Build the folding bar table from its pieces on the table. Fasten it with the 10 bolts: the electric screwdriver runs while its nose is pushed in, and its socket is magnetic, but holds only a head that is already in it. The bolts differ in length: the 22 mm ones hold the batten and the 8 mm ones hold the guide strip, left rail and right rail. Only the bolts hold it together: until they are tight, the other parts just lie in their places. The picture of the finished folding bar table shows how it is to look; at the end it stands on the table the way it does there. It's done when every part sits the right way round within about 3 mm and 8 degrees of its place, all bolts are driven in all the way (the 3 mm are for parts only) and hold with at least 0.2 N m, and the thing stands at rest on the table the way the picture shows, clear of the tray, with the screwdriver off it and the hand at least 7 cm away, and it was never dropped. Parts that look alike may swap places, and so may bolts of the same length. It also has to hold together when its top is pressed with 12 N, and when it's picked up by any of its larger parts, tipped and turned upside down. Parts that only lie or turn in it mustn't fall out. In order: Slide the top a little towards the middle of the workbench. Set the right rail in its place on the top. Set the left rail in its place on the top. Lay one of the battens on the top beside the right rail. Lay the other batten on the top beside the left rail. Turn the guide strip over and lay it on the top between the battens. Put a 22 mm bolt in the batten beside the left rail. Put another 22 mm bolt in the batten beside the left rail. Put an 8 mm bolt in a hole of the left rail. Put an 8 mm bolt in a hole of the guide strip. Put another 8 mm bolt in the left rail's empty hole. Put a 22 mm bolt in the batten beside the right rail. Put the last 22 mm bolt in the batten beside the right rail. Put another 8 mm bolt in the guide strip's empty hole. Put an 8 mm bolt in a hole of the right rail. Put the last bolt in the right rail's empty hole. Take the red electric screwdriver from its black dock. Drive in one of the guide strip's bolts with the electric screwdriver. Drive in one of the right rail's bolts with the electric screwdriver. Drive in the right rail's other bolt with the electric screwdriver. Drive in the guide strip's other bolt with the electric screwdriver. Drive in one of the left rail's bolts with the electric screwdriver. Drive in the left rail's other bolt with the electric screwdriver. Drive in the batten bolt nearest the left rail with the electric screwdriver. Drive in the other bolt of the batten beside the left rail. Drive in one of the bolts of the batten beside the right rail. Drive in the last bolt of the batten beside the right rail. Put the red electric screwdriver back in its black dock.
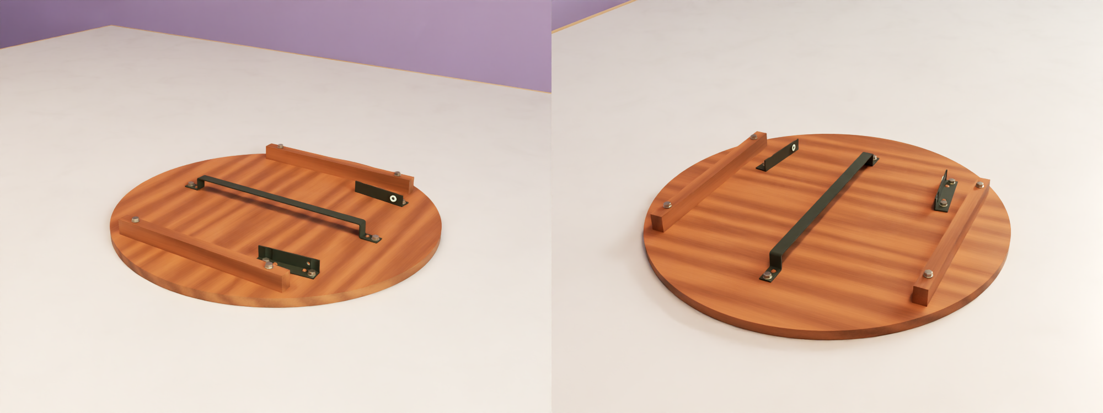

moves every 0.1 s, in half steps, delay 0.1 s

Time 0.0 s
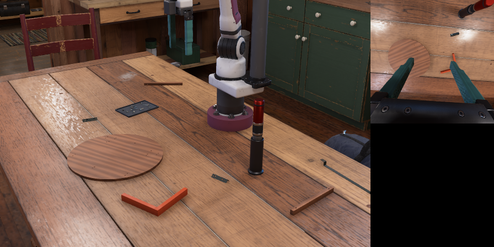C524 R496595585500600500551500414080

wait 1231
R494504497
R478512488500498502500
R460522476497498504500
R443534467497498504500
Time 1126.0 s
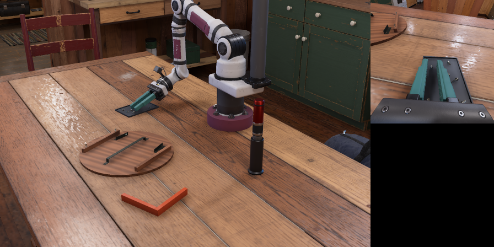C524 R445681686427537443438501579019

R499516496
R500514500
R500508500
hold
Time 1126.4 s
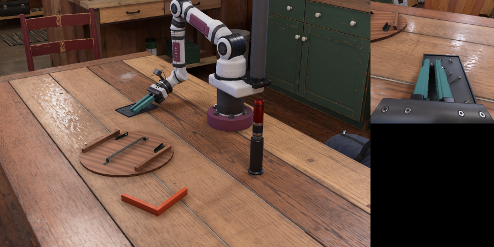C524 R445684686427537442438501578011

R500504500502500498489
hold
hold
hold
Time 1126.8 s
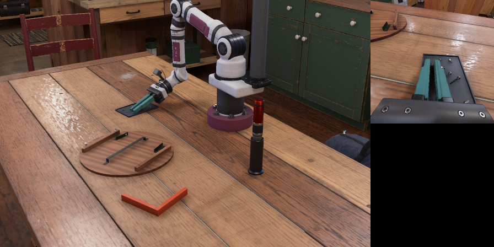C524 R445684686427537442438500578006

hold
hold
hold
hold
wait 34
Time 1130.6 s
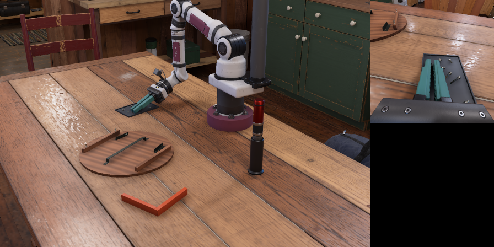C524 R445684686427537442438500578006

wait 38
R500502498
R498484498
R499462496502496500500
R499448484511484508500
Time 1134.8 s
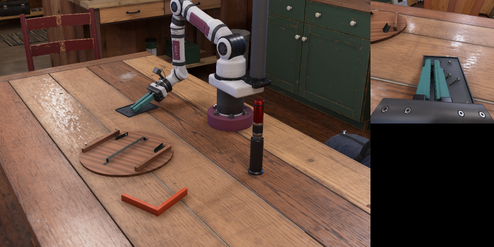C524 R445681686428538442438500578006

R498446467521470516500
R498460455530456524500
R499474449535448529500
R502484445537444531500
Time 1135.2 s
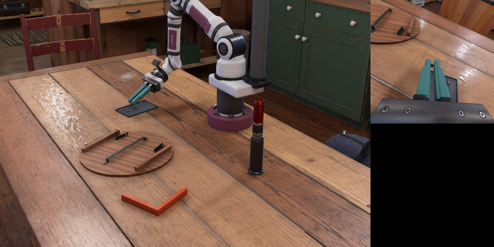C524 R444672678438541433422477558006

R504488446537444533500
R507490450534444535500
R509492453534442535500
R508496455532440534500
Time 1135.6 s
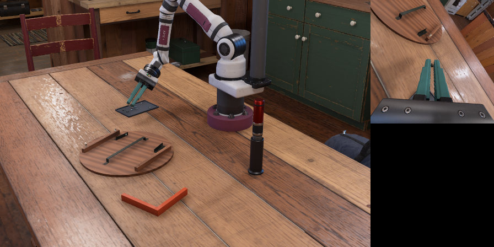C524 R446669666459549423417446511006

R508498457530440536500
R509498463528442538500
R510500465526440535500
R510502467526438535500
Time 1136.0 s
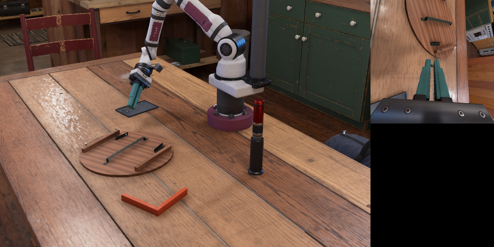C524 R448669657480558421441429462006

R508502469524440537500
R507504473520438536500
R506504477520436536500
R504504478518436536500
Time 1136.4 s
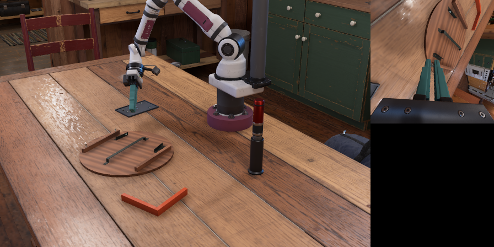C524 R450670650499569428489428431006

R502506478516436535500
R500506480516436535500
R497506481514436535500
R495506481512434533500
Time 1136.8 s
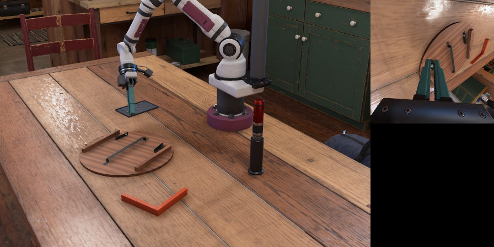C524 R450671646512579440543442431006

R493506481512432533500
R489506482512430533500
R485504481511430530500
R486504479511430528500
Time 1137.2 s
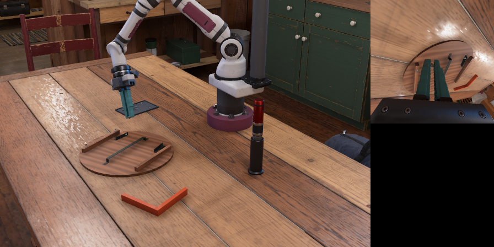C524 R448672642519588457585463462006

R484506477509430528500
R480506474507430528500
R479506472508428526500
R477506469509426526500
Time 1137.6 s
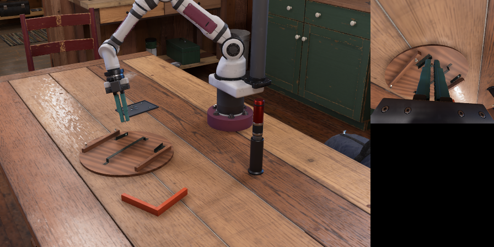C524 R444674637519595474598484512006

R474506467508426524500
R474508465508428522500
R476514465509432520500
R484526475505452515500
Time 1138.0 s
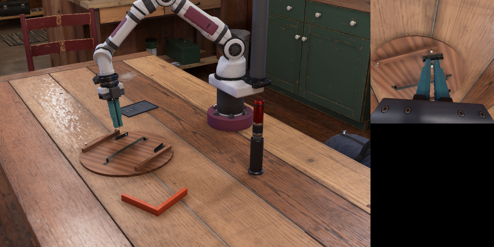C524 R438676629512599490577497563006

R494534489501478508500
R499524496
hold
R500502500
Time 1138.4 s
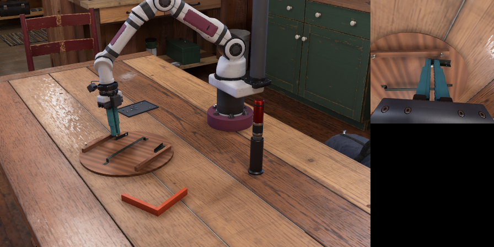C524 R437681627509599493566500575006

hold
hold
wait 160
R498504500502498500500
R498506502
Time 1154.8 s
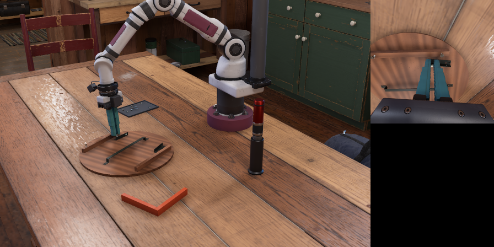C524 R437681627509599493566499575006

R498506502502500500500
R498506500
hold
hold
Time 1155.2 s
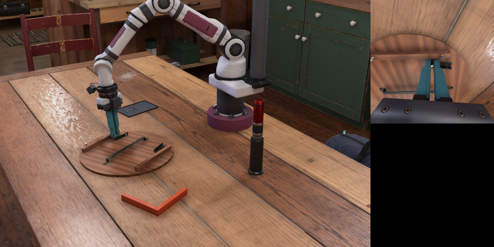C524 R436683627509599494566498575006

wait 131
R500500502498502498500
R502500502496502497500
hold
R500500500
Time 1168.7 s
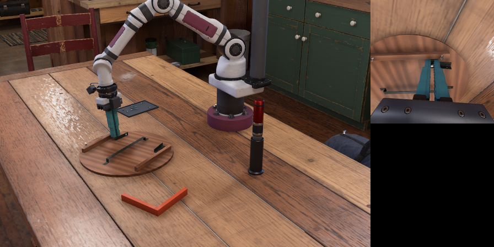C524 R437683627510599493567499574006

hold
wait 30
R500504500
hold
R500504500
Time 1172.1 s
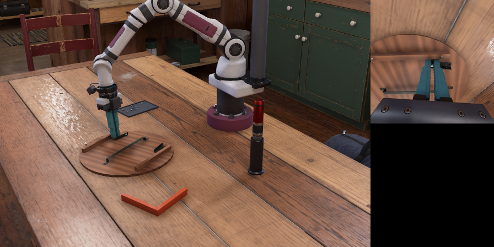C524 R437683627510599493567499575006

R500504500
hold
R500502500
R500504500
hold
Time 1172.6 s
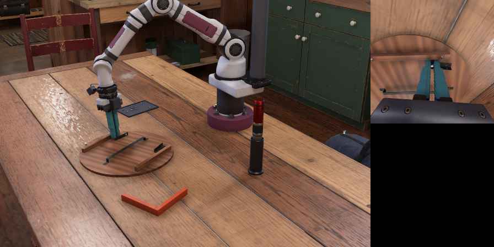C524 R437683627510599493567499575006

R500500500
hold
hold
hold
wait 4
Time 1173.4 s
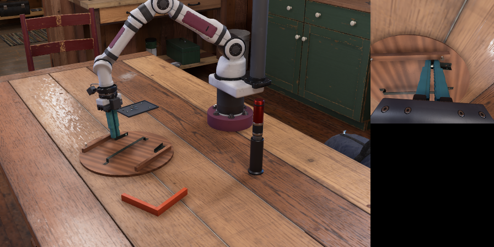C524 R436683627510599493567499575006

hold
hold
hold
hold
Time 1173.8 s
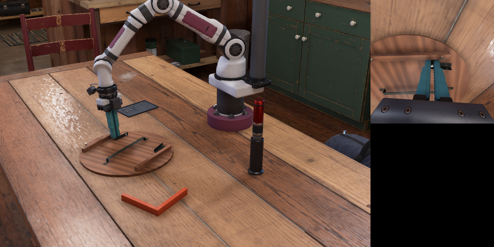C524 R437683627510599493567499575006

hold
hold
hold
hold
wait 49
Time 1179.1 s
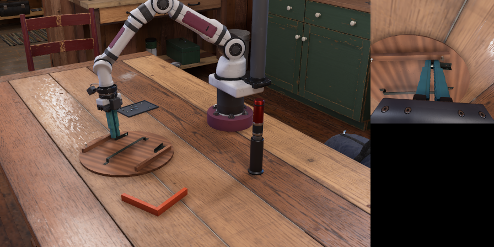C524 R437683627510599493567499575006

hold
hold
hold
hold
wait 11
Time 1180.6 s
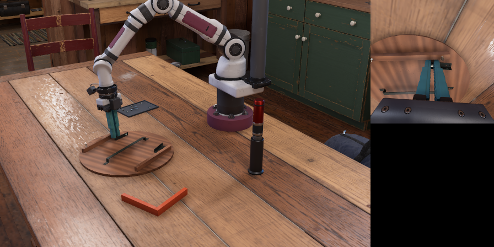C524 R437683627510599493567499575006

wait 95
R500498500
hold
R502498500
hold
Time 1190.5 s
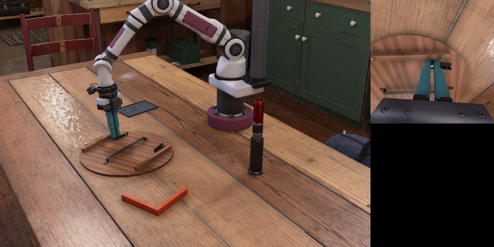C524 R437683627510599493567499575006

hold
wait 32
R498502500
R498504500
hold
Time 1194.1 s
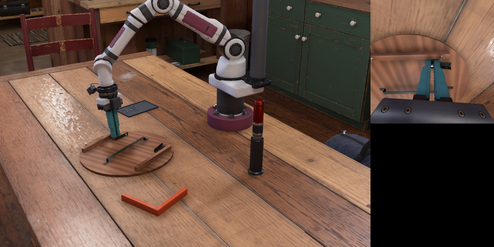C524 R437683627510599493567499575006

R500502500
R500504500
R500506498
R500500500
hold
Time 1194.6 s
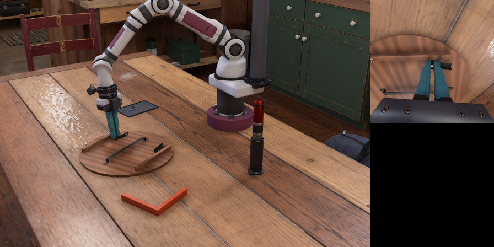C524 R436683627510599493567499575006

hold
hold
hold
hold
hold
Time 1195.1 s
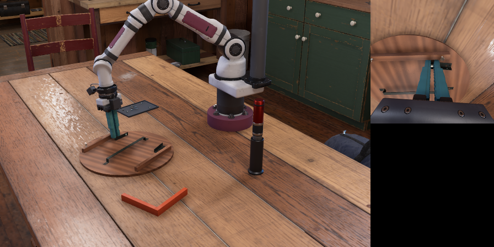C524 R436683627510599493567499575006

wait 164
R500498500
R500496500
hold
hold
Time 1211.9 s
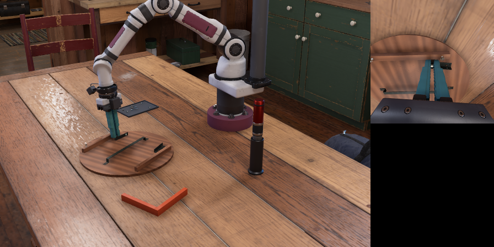C524 R436683627510599493567499575006

R500500498
hold
hold
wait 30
R500500500504500501500
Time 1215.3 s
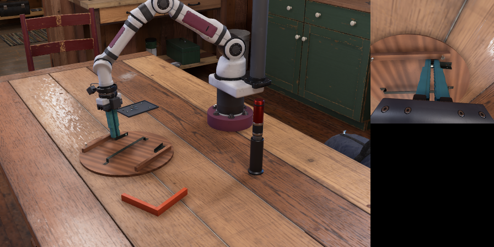C524 R437683627510599493567499575006

R502500500512500502500
R502500500511500504500
R500500500
hold
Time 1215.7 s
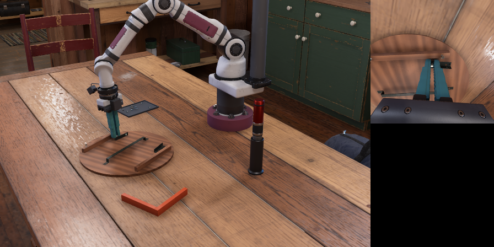C524 R437683627508600499566496575006

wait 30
R500502500
R500504500
hold
R498502500
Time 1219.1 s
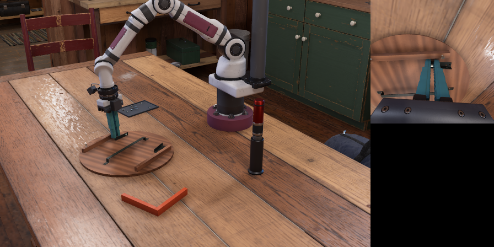C524 R437683627508600499566496575006

R498502500
R500504500
hold
R500502500
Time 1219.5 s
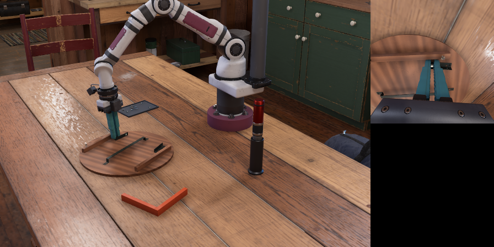C524 R437684627508600499566495575006

R498502500
R500504500
R500502498
hold
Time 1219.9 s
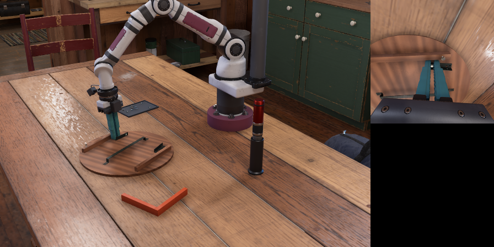C524 R437684627508600499566495575006

hold
hold
hold
hold
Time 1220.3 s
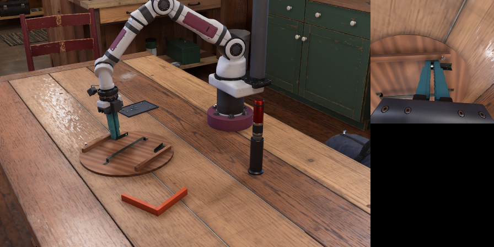C524 R437684627508600499566495575006

hold
hold
hold
hold
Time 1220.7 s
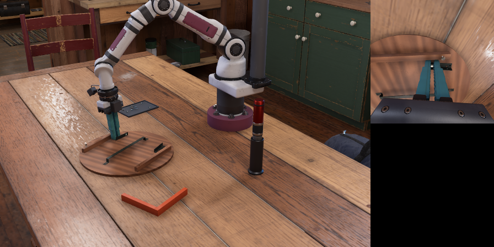C524 R437684627508600499566495575006

hold
hold
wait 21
R500502500500500500509
hold
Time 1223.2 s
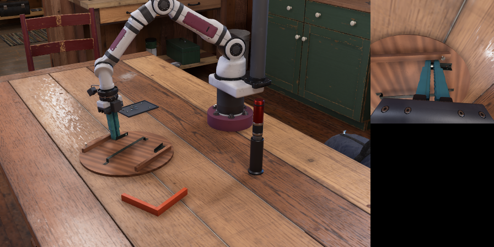C524 R437684627508600499566495575006

hold
R498500498500500500509
R498500498500500500514
R500502500500500500505
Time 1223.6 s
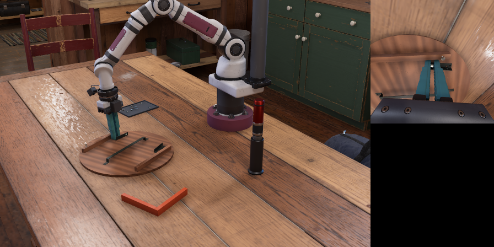C524 R437684627508600499566495575007

R500502500498500500497
hold
hold
R502500500502500500497
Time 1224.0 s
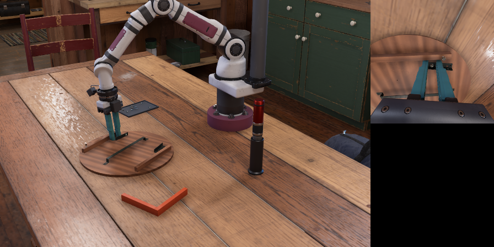C524 R436685627508600499566496575017

hold
R500500500500500500500
R500500502500500500497
hold
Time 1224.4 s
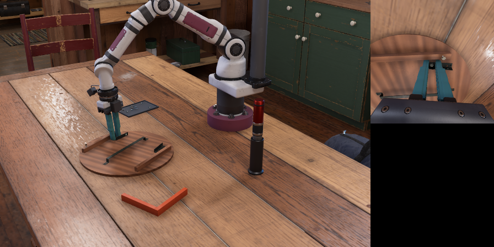C524 R437684627508600499566495575014

hold
hold
hold
hold
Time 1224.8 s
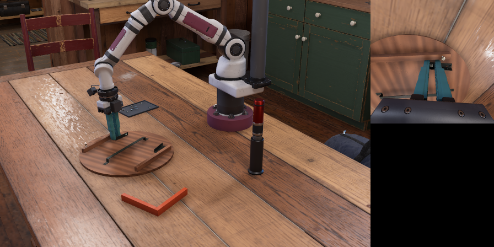C524 R437684627508600499566495575011

R500502500500500500504
hold
hold
hold
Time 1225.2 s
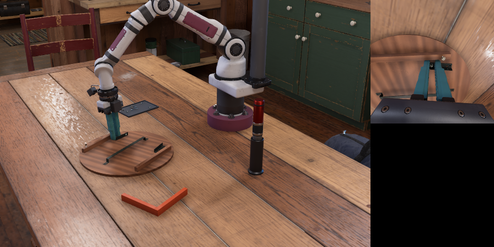C524 R437684627508600499566495575011

R500500500500500500497
hold
hold
hold
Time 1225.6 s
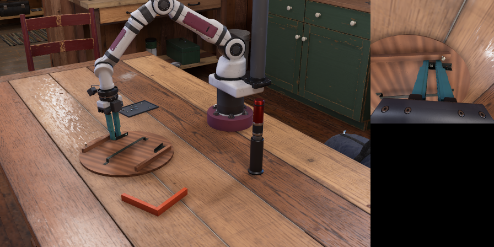C524 R437684627508600499566495575012

hold
hold
hold
hold
hold
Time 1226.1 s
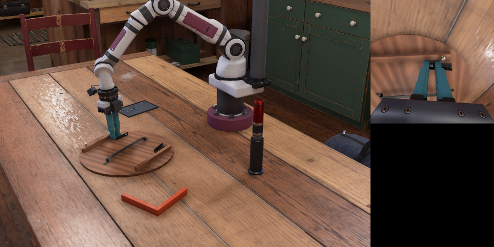C524 R437684627508600499566495575012

hold
hold
hold
hold
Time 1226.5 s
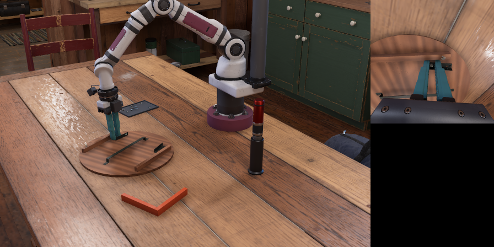C524 R437684627508600499566495575012

hold
hold
hold
hold
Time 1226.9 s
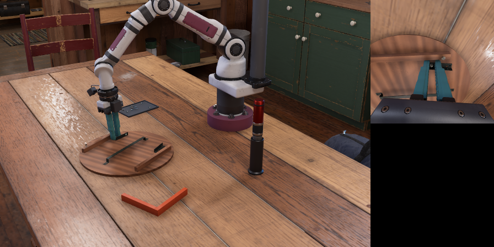C524 R437684627508600499566495575012

hold
hold
hold
hold
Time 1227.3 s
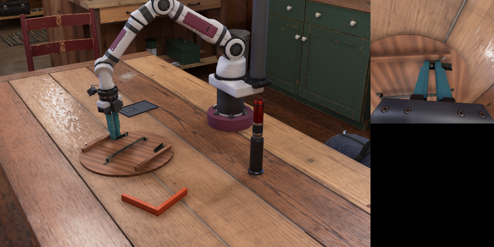C524 R437684627508600499566495575012

hold
hold
hold
hold
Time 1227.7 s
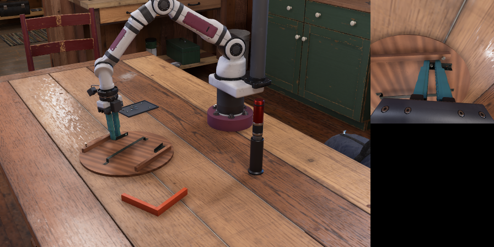C524 R437684627508600499566495575012

hold
hold
hold
hold
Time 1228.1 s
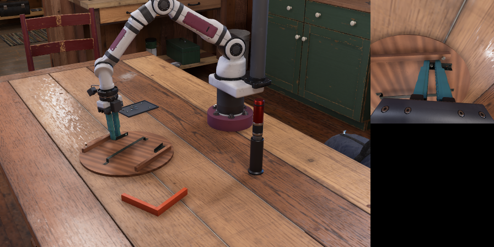C524 R437684627508600499566495575012

hold
hold
hold
hold
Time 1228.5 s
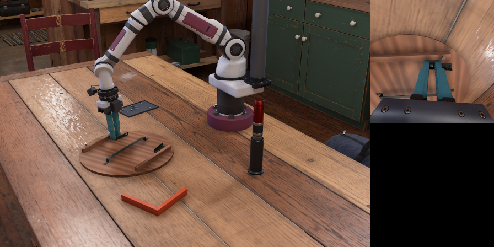C524 R437684627508600499566495575012

hold
hold
hold
hold
hold
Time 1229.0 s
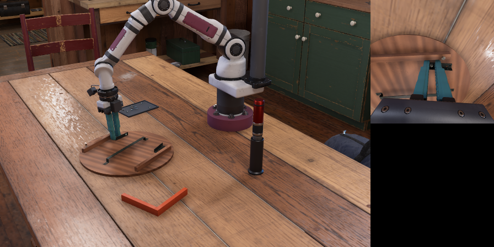C524 R437684627508600499566495575012

hold
hold
hold
hold
hold
